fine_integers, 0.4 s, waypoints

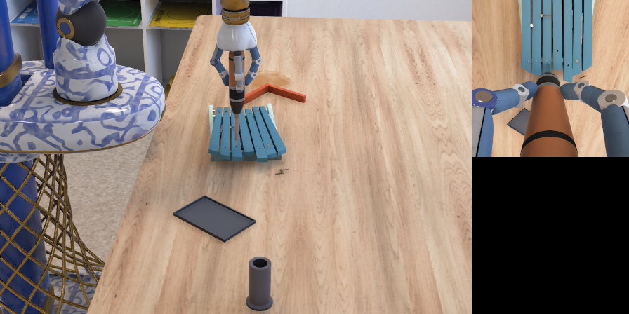R 410 -20 202, 3 6 -100, 92 -39 0, 29, tips 0 -25 145, 18 11 144, -17 12 144. Base. Camera 531 -1639 903, -7 87 -48, 100 8 0
41013,-1961,20177,-25867,-17206,-829,2876,0,-2487,14526,1790,1058,14399,-1748,1247,14437,0,0,0

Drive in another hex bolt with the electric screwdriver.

40997,-1964,20306,-25866,-17206,-828,1395,-100,-407,13498,-106,44,13299,463,-542,12836,1,12,0
